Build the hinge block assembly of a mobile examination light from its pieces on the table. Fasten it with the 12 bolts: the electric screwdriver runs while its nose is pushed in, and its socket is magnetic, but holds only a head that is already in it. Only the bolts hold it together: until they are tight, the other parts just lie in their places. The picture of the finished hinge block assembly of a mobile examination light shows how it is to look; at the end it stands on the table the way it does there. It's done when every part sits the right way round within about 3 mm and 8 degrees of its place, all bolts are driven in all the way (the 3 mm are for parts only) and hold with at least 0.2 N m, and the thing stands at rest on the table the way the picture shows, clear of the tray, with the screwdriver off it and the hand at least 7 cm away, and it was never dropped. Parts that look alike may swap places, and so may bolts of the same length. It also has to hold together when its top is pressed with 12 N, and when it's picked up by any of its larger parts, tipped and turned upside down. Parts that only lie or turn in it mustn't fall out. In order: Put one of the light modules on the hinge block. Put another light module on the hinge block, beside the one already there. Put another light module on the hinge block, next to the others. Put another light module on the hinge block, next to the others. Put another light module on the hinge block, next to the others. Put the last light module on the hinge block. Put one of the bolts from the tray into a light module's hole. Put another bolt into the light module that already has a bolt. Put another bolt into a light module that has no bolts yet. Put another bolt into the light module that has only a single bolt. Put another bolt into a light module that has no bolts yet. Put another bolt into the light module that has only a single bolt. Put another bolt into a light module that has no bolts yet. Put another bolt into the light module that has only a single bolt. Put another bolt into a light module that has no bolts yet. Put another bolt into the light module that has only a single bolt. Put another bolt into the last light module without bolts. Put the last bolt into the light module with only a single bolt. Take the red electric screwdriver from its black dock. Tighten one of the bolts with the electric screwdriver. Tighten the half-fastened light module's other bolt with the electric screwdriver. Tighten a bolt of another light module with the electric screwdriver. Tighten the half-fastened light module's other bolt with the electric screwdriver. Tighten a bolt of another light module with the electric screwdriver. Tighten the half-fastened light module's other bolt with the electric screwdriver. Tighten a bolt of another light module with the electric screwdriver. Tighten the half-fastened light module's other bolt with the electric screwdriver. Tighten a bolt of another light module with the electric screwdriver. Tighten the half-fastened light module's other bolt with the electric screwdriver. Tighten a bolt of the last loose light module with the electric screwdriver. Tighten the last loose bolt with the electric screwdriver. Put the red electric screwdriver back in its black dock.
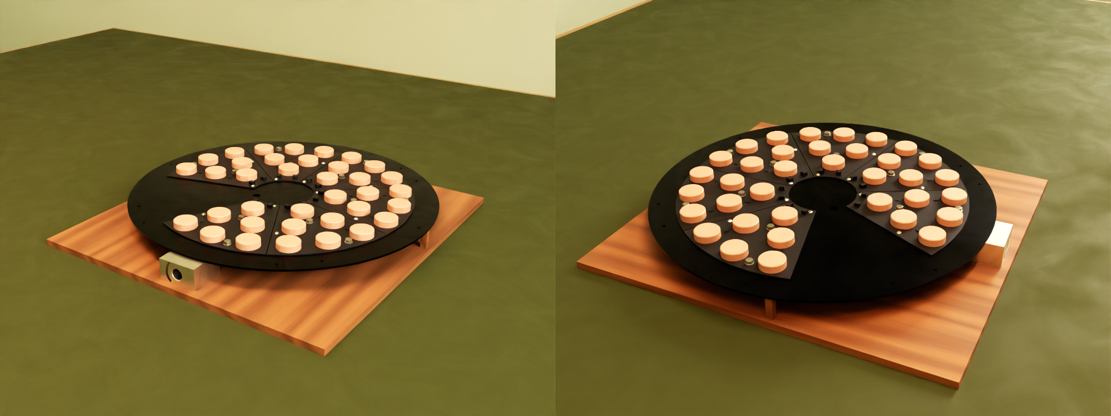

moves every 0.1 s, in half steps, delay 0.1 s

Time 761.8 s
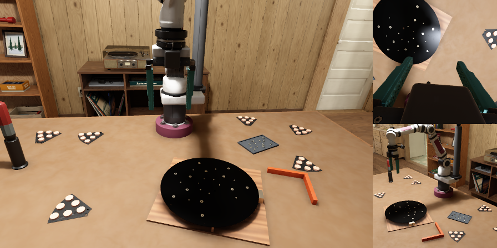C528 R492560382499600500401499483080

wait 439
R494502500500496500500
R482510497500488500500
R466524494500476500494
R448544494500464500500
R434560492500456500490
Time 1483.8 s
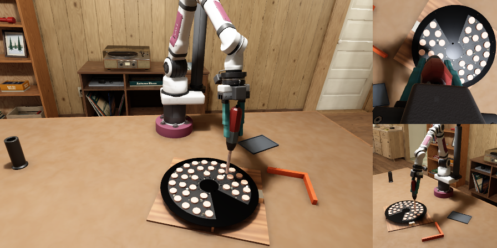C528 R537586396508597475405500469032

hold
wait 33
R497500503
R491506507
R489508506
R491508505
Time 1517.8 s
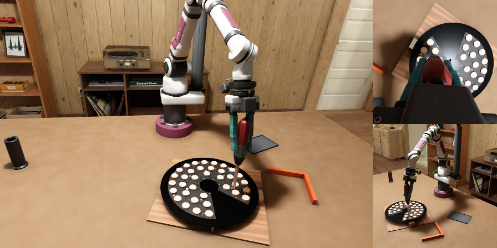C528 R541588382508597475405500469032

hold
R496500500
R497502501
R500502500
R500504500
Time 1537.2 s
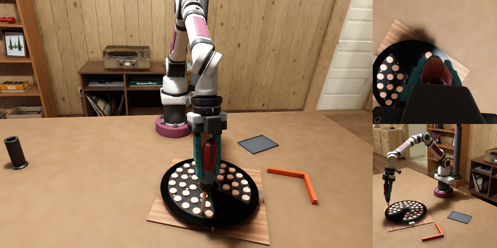C528 R516590357507597475405499469032

hold
hold
hold
hold
hold
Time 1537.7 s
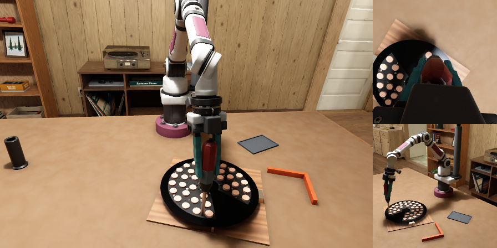C528 R516590357507597475405499468032

R500506500500504500500
hold
hold
hold
hold
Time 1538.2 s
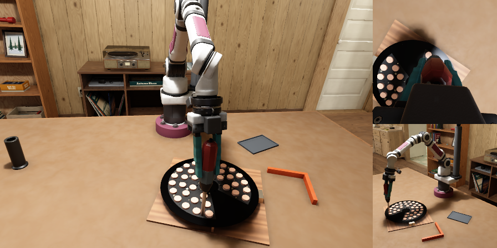C528 R516590357507597475405499470032

R500504500
R500500500500496500500
R500496500500492500500
hold
R500500500
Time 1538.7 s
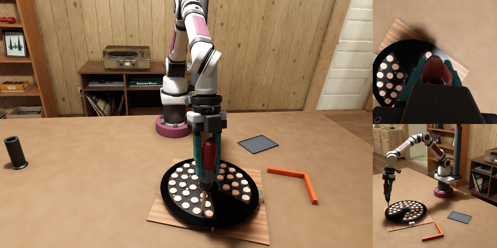C528 R516590357508597475406499467032

hold
hold
hold
hold
hold
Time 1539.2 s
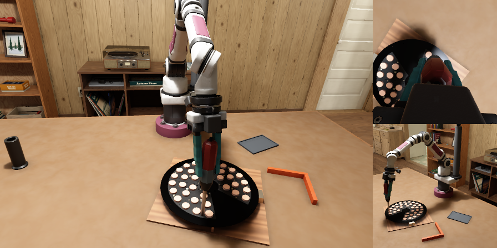C528 R516590357508597475406499466032

hold
R500498500
R500496500
R498492499
R498490499
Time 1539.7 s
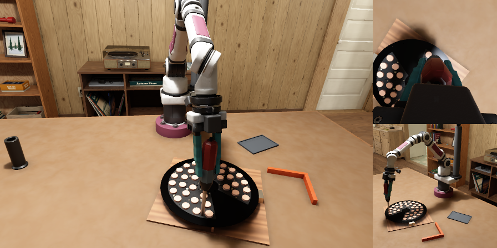C528 R516590357508597475406499466032

hold
hold
R502496501
hold
hold
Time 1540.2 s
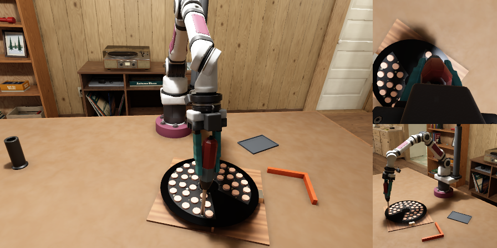C528 R516588357508597475406499466032

hold
hold
hold
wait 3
R499494502
R497484501
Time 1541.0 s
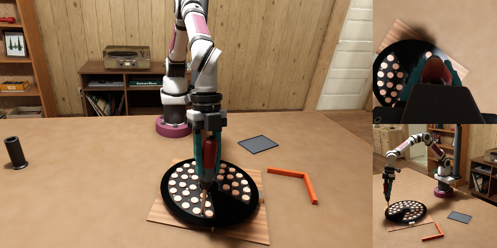C528 R516588357508597475406499466032

R497482507
R498486521500502500500
R498492532
R496494537502504501500
R494496534
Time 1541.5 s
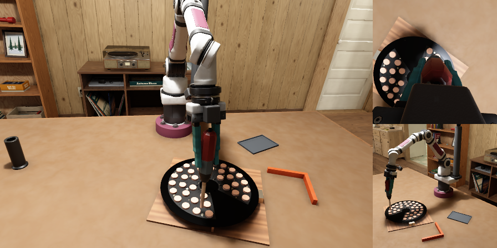C528 R515585361508596475406499467032

R497498529501502498500
R499500519501502498500
hold
hold
hold
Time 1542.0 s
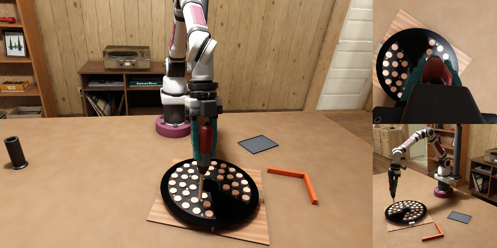C528 R514585367508597475405500470032

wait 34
R503500503
R507504509
R510508513
R510508508
R505508504
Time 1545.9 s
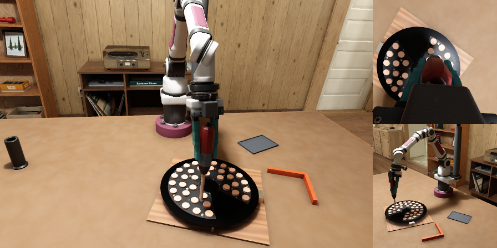C528 R516587369507597475405499470032

R501504503
R502502501
R504500502
R504502502
hold
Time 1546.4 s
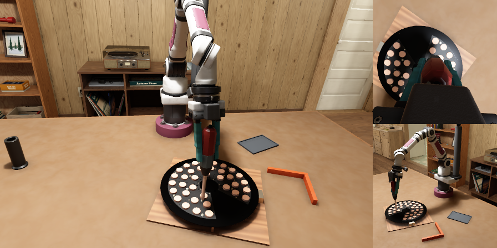C528 R517588369507597475405499469032

R502500501
R500500500
R496500498
R494500498
R494500498
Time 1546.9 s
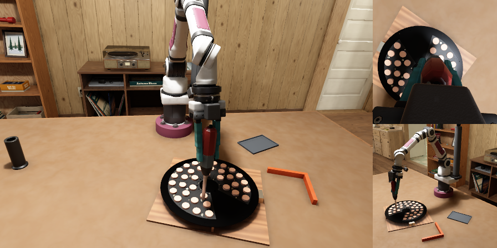C528 R517588369508597475405500469032

R496500498
hold
R500502500
R500504500
R500506500
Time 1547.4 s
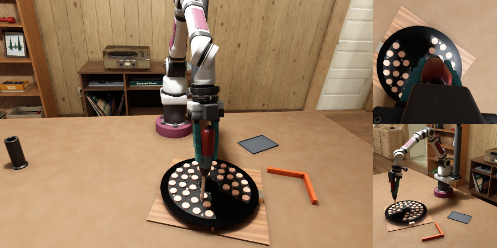C528 R516588369508597475405500469032

R500508500
R500510500
R500510500
hold
R500506500
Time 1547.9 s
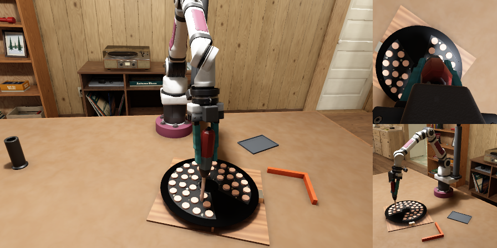C528 R516589369508597475405500470032

hold
R502508501
hold
hold
R499506502
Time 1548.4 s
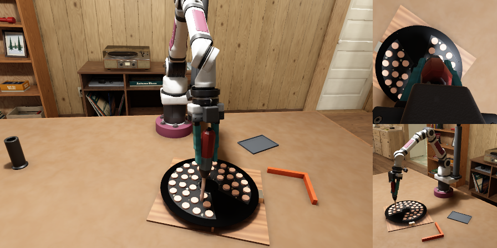C528 R516590369507597475405499469032

hold
hold
R500506500
hold
hold
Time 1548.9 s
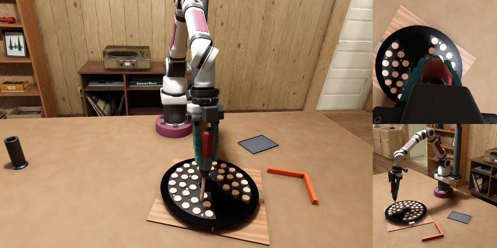C528 R516590369507597475405499469032

hold
hold
R500506500
hold
hold
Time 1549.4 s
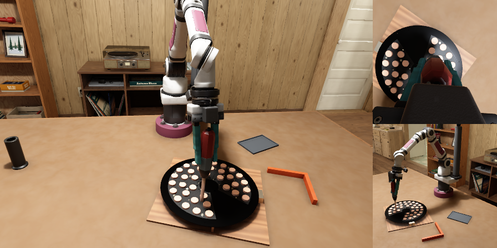C528 R516590369508597475405500469032

R502506501
hold
R500506500
hold
R500506500
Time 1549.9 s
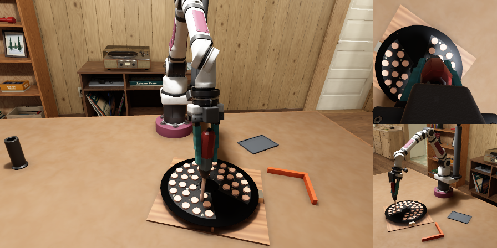C528 R516590369507597475405499469032

hold
hold
hold
hold
hold
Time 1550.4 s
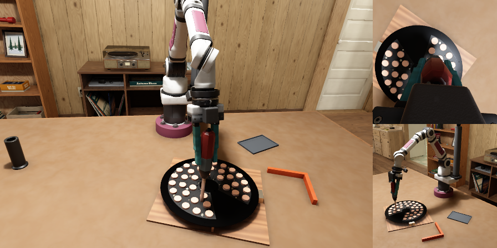C528 R516590369508597475405499469032

hold
hold
hold
hold
hold
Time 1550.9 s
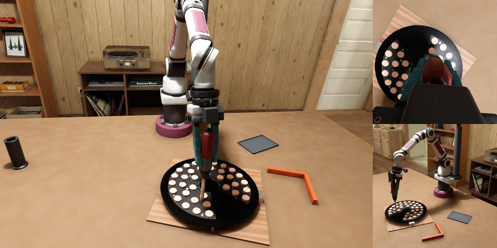C528 R516590369507597475405499469032

hold
hold
R500498500500496500500
R500494500500494500500
R500498500500496500500
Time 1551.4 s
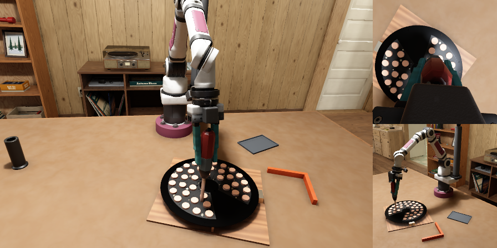C528 R516590369508597475405499468032

hold
hold
hold
hold
hold
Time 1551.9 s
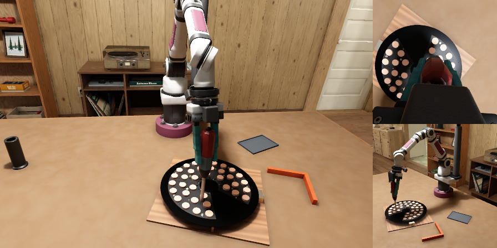C528 R516590369508597475406500467032

hold
hold
R500498500
R500494500
R500492500
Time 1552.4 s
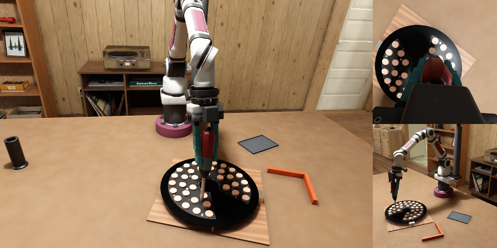C528 R516590369508597475406500467032

R500490500
hold
hold
hold
hold
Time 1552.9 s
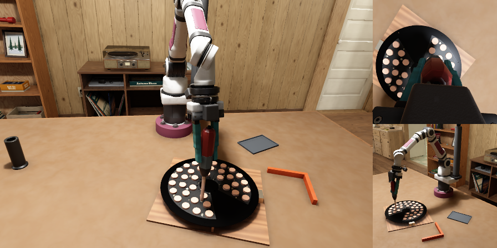C528 R516589369508597475406499467032

hold
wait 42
R500492500
R500484500
R488480504
R465484507
